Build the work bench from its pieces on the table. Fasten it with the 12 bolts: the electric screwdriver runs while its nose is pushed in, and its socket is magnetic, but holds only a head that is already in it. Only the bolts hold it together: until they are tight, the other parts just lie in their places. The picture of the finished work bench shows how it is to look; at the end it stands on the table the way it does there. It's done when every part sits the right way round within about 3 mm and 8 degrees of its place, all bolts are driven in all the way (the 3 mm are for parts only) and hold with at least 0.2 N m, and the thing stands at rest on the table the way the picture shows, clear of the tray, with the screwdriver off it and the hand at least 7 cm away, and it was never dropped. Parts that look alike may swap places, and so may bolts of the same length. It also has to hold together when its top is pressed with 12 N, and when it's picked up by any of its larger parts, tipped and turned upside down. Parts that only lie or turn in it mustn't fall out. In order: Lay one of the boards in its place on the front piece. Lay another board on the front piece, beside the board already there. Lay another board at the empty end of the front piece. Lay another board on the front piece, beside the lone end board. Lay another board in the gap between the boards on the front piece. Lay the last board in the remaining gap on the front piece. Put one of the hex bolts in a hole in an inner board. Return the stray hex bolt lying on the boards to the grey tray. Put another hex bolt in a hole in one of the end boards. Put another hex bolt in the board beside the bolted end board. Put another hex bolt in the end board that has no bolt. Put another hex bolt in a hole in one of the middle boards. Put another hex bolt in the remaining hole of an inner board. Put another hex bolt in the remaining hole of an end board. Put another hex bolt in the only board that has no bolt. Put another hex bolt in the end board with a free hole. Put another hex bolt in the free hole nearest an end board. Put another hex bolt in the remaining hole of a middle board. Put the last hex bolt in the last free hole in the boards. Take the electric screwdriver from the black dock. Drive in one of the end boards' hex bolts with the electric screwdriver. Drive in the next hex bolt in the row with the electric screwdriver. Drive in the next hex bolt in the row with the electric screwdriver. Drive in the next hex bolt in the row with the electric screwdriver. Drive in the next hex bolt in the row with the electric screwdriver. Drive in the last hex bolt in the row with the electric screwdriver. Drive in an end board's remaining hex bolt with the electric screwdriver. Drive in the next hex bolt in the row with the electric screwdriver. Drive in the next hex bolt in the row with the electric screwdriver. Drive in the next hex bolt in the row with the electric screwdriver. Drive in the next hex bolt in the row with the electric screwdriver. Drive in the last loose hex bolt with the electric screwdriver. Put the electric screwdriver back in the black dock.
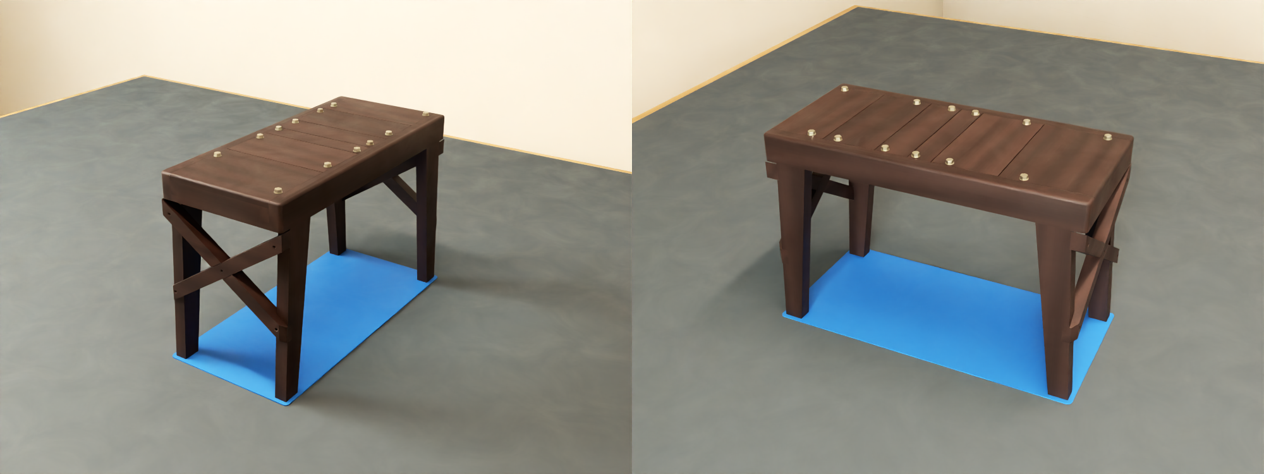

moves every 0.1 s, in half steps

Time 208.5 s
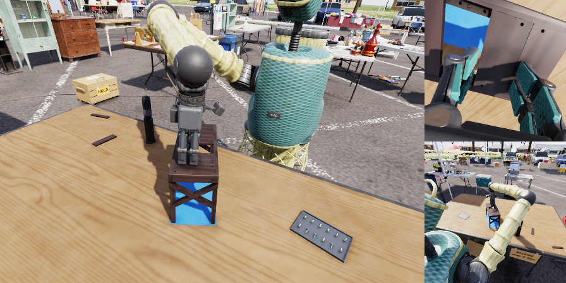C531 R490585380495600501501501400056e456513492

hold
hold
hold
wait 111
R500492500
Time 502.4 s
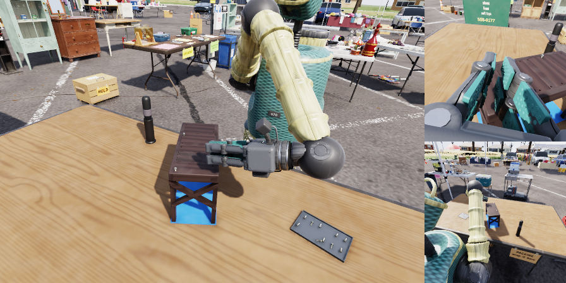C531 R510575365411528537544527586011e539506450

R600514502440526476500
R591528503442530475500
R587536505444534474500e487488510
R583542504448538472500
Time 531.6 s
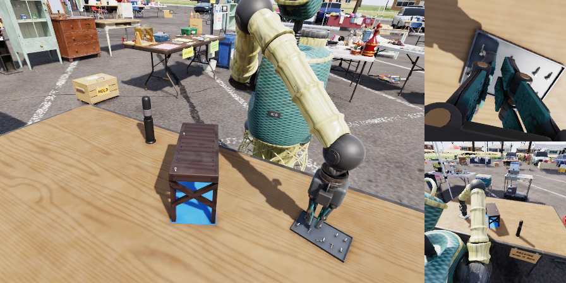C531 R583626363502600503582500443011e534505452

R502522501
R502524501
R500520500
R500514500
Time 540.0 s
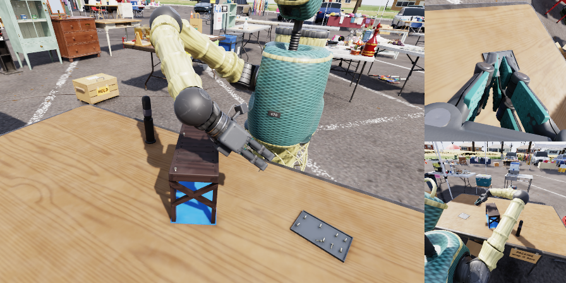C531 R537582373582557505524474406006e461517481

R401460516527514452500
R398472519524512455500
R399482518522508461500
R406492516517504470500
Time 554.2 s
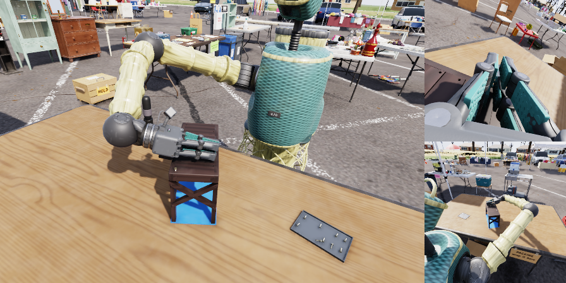C531 R505581378597523505508490401006e440540492

R502502501
R501504498
R501504498
R502504501
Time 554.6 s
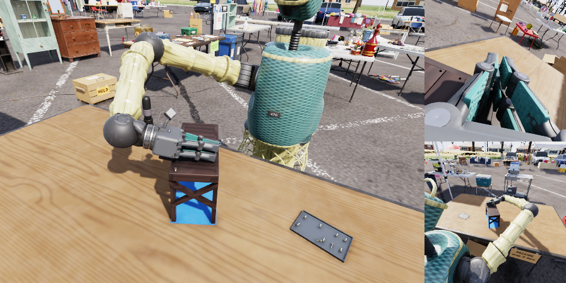C531 R505582378597523505507490401006e440540492

R502504501500500500515
R502502501500500500505
hold
hold
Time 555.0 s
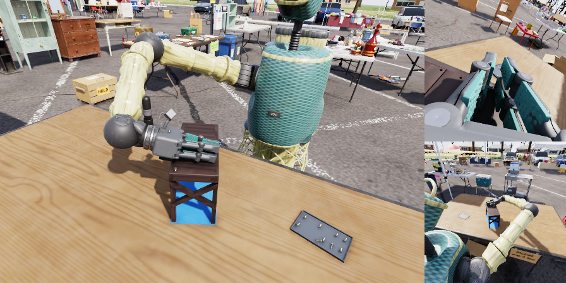C531 R505583378597523505507490401012e440540492

hold
hold
hold
hold
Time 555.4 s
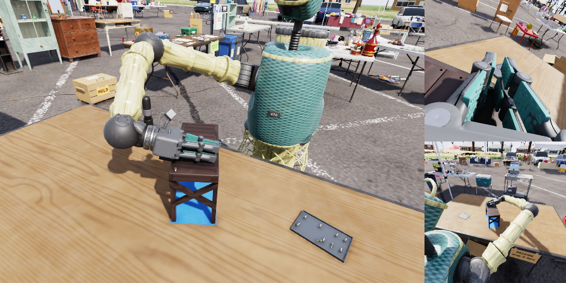C531 R505583378597523505507490401011e440540492

hold
hold
hold
hold
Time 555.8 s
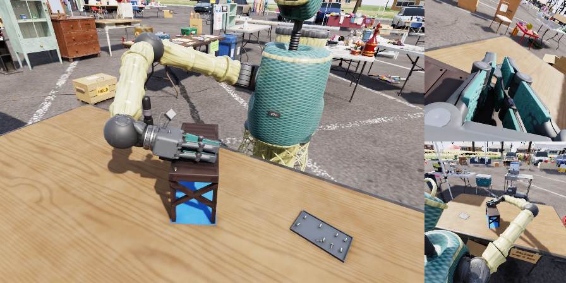C531 R505583378597523505507490401011e440540492

hold
hold
hold
hold
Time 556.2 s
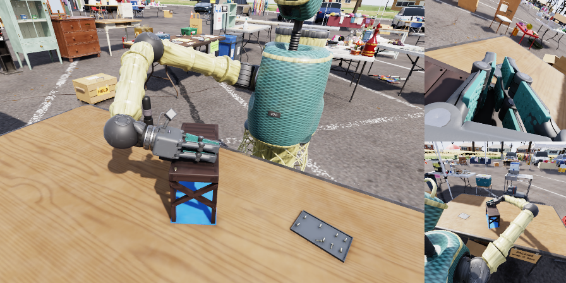C531 R505583378597523505507490401011e440540492

hold
hold
hold
hold
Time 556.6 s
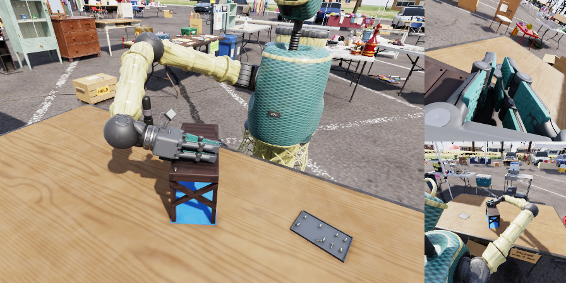C531 R505583378597523505507490401011e440540492

hold
hold
hold
hold
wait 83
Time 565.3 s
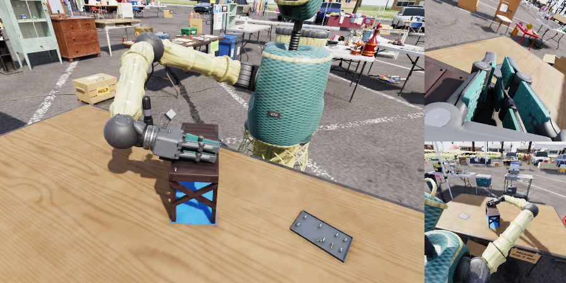C531 R505583378597523505507490401011e440540492

hold
hold
hold
hold
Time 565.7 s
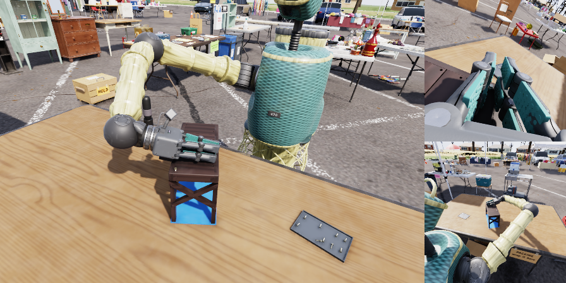C531 R505583378597523505507490401011e440540492

hold
hold
hold
hold
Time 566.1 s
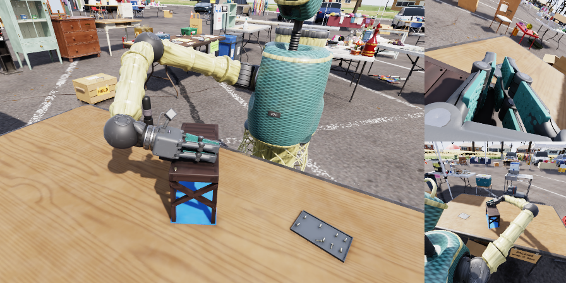C531 R505583378597523505507490401011e440540492

hold
hold
hold
hold
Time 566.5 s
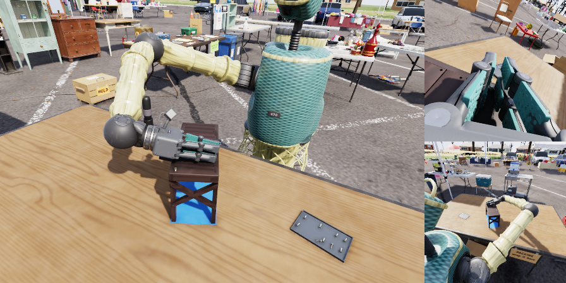C531 R505583378597523505507490401011e440540492

hold
hold
hold
hold
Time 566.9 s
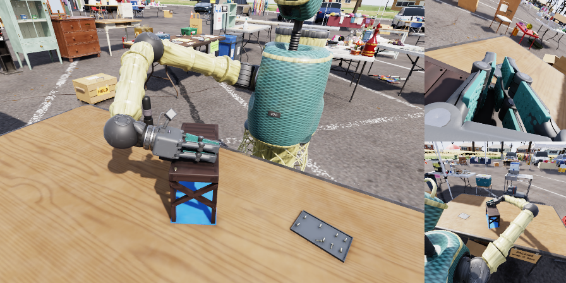C531 R505583378597523505507490401011e440540492

hold
hold
hold
hold
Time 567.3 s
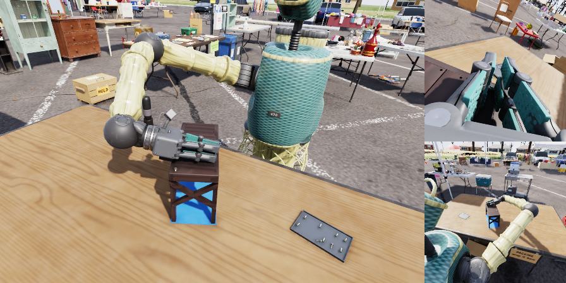C531 R505583378597523505507490401011e440540492

hold
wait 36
R501498498
R501490498
R506482499498500499500
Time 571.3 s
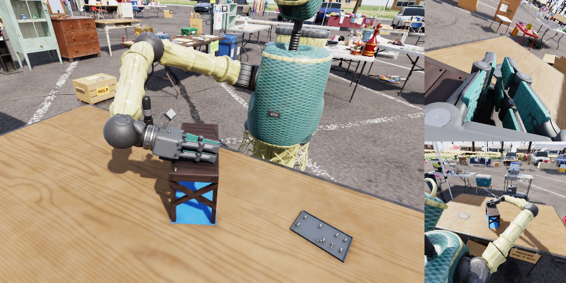C531 R505582378597523505507490401011e440540492

R525478495492498501500
R547482487482496506500
R571490481464490515500
R580500479448486519500
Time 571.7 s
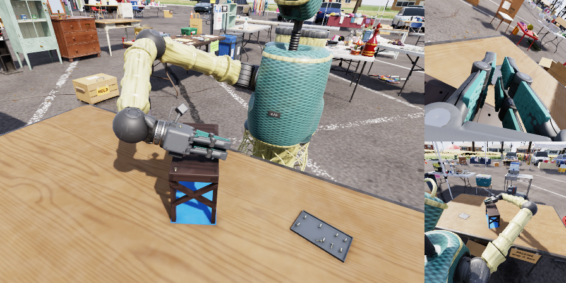C531 R514578375596528505512475404011e443536489

R578508482440480523500e521488478
R568510481437478523500
R561512480437474523500
R558512483438472524500
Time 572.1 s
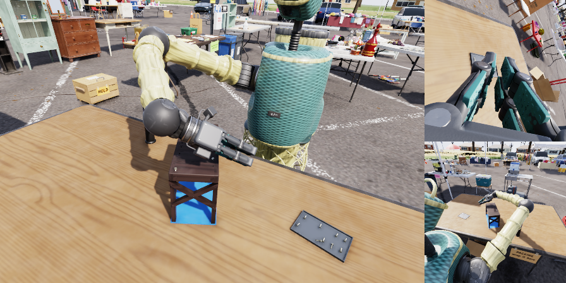C531 R528580372590543504530443424011e448534484

R552512484440470525500
R548514486443468525500
R547516487445464525500e524490478
R547518487447462526500
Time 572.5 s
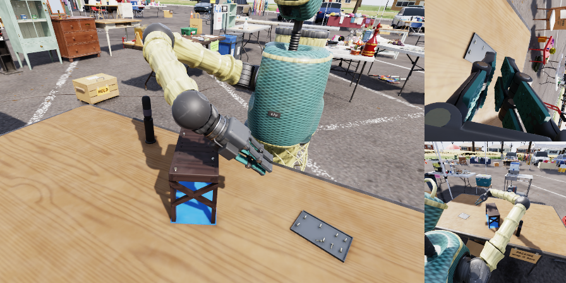C531 R541584368579562501559425471011e454531479

R543520486447460526500
R541518488450456526500
R540520489454454527500
R540522489454452527500e530490473
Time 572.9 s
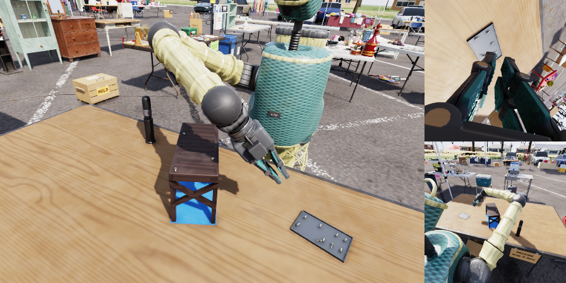C531 R548588366567574499573434514011e460528474

R539524488456452528500
R536524488459450528500
R537524490463448529500e537492471
R537524490466446529500
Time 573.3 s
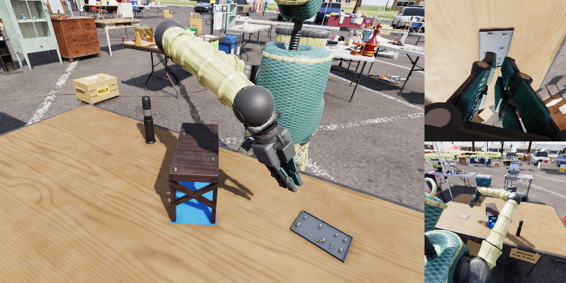C531 R558594363549587496568465564011e468526468

R539526488467444530500
R537526490470442530500
R537526490474442531500
R536528488476442532500e551496467
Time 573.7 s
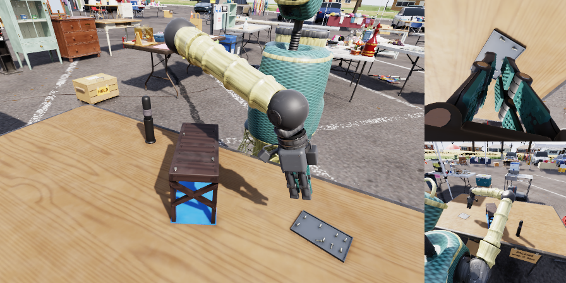C531 R566599360532595493537494593011e478524461

R540528486479440532500
R541530488482440531500
R544530487484438531500
R546532486487438531500e566502464
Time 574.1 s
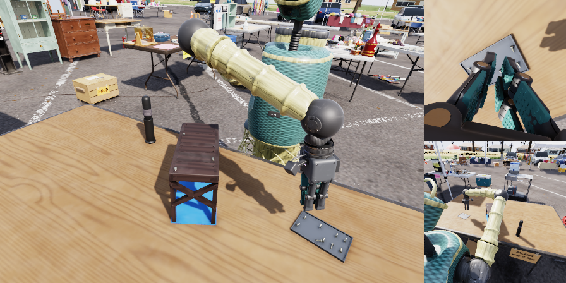C531 R574606358513599490490512599011e491524453

R550534484490438534500
R554538482493438533500e580510460
R562542482496440533500
R564550480500446531500
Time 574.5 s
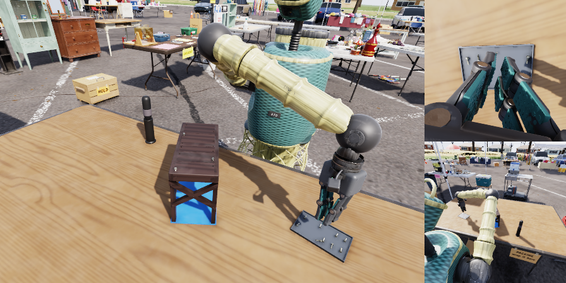C531 R586614354494599486444508583011e508526445

R552552484501460524500e574528465
R539550488500476513500
R518538494499490504500
R506524499
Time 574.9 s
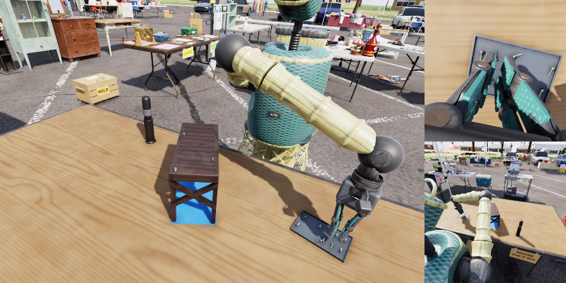C531 R594625351485598485428500569011e520531439

R502510501
R500504500500500500500
hold
hold
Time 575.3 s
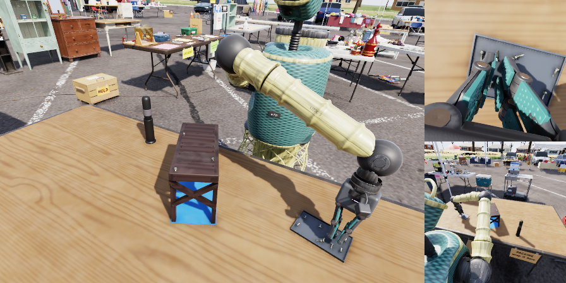C531 R595626351485598485428500569011e520532438

hold
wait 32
R500502500
R502508501
R500514503
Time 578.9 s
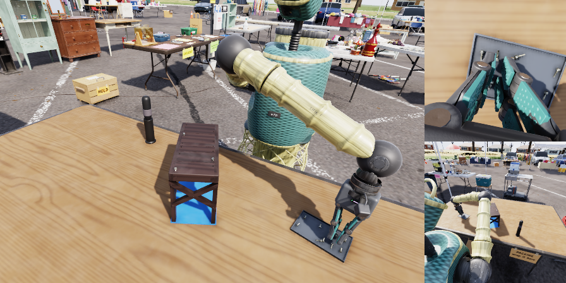C531 R595627351485598485428500569011e520532438

R499518502
R498518499
R500514500
R500508500
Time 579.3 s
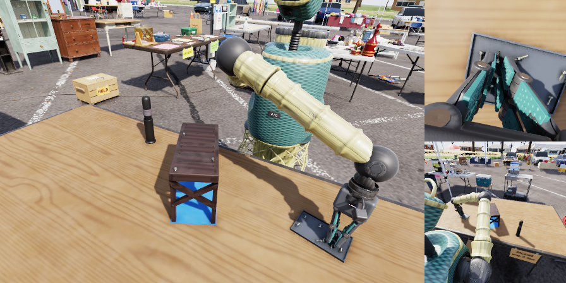C531 R595631351485598485428500569011e520534438

hold
R499502502500500500494
R499502502500500500494
R500502500500500500495
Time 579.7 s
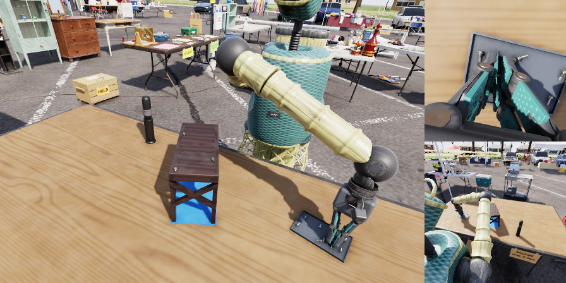C531 R594631351486598485428500569006e520534438

hold
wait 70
R499498502e496502499
R499490502
R493478505500502500500
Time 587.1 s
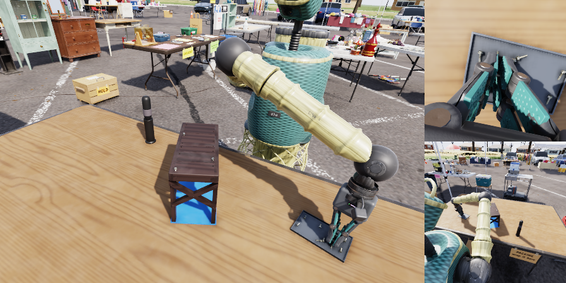C531 R594630351486598485428500569006e520534438

R482466516500506497500
R464456525498516490500e446470528
R445448535496528483500
R436448546499540476500e400466552
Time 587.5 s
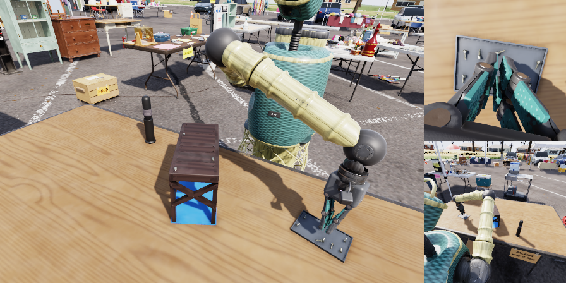C531 R587621356490598485437506577006e509527444

R432444550500550469500
R431448549503556466500e387478564
R436450546505560463500
R443456541509562464500
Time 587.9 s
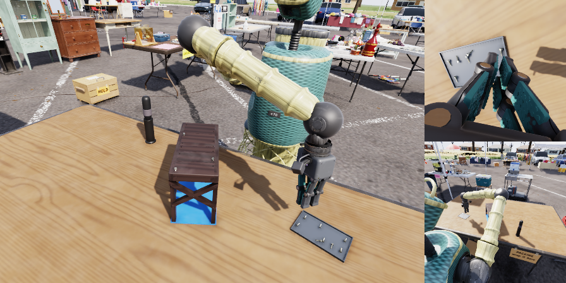C531 R573610367509599485475516595006e486521457

R445458538512560463500e411500563
R449458536515560463500
R451460534518560463500
R453462531521558463500e426512561
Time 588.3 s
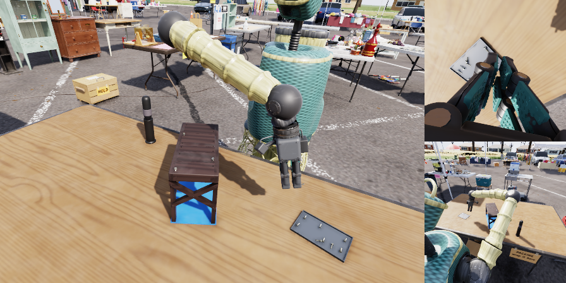C531 R561601374529595487523507597006e468520471

R455464533525556464500
R453466531528556463500e434518557
R456464531529554465500
R457466529532552464500
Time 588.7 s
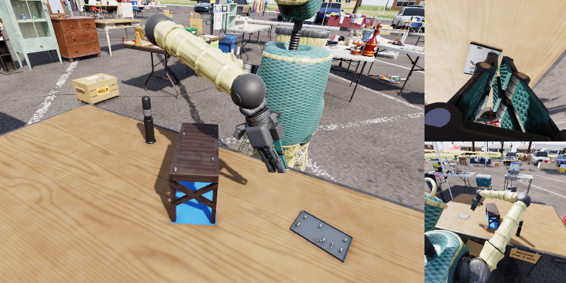C531 R552593381548587488558479578006e454523484

R457468529535550464500e448522556
R457468529539550465500
R457468529542548465500
R457466529542544465500e456524552
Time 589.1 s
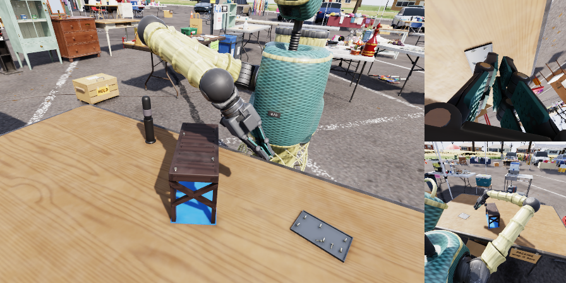C531 R542586388565575490572444542006e444526496

R454470530544542466500
R454472530547540466500
R456472531549538466500
R455472533552534465500e466526550
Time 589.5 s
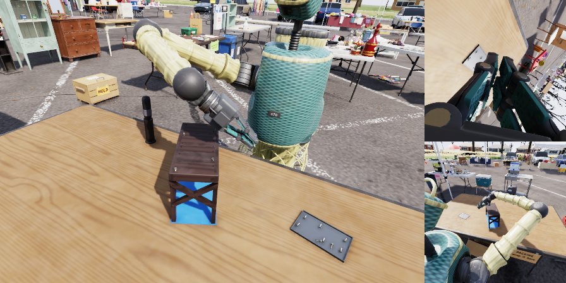C531 R534581394578562490563422502006e436530508

R452476533552532465500
R451478534554530467500
R449480536555526468500
R446482536558524468500e476524548
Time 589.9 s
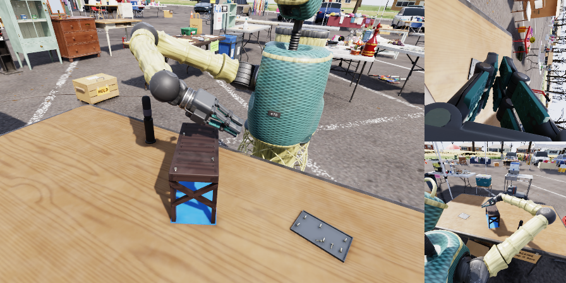C531 R522575402590543492534419452006e430535519

R442486538559520466500
R438490540559518466500
R434494541561514467500
R429498545562510469500
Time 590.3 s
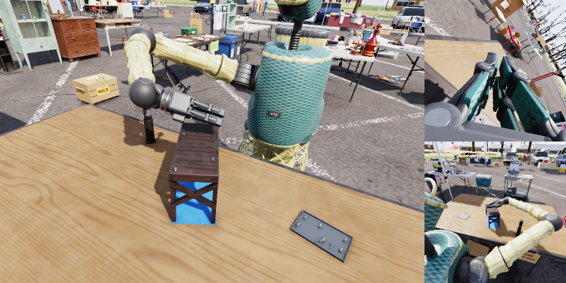C531 R508572411597523493507445417006e425540530

R423504548561508470500e482530553
R418510551558506471500
R415514552551502473500
R425518547541500479500
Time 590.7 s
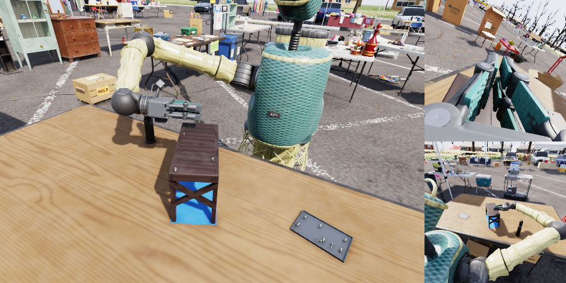C531 R492574420600506494495481402006e421546542

R442524538529498487500
R460524526516498493500
R481522513
R496518505
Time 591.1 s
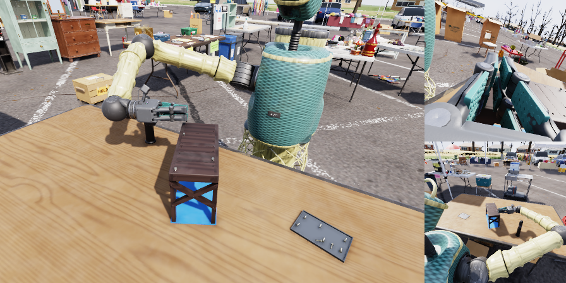C531 R480579427600498494494500400006e420550547

hold
hold
hold
hold
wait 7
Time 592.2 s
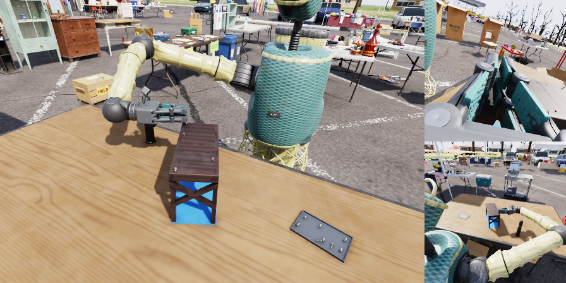C531 R480580428600498494494500400006e420550547

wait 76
R501500498501500498500
R501500498503500500500
R500502500506500499500
R500502500507500501500
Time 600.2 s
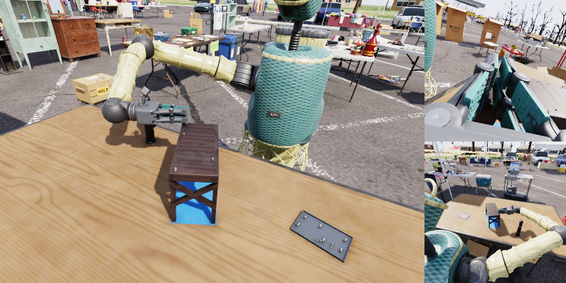C531 R480580427600498494494502400006e420550547

R501502498508500499500
R501500498507500501500
R501500498504500501500
hold
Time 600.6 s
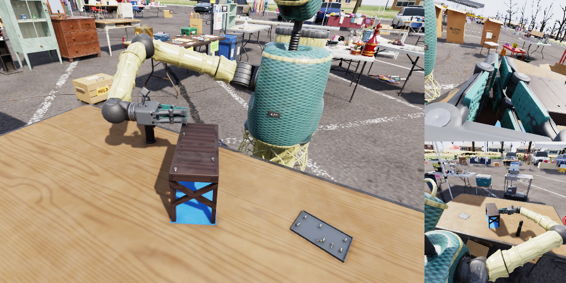C531 R480580427600498494494507400006e420549546

hold
hold
hold
hold
hold
R500500500
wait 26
R502502501
R502504501
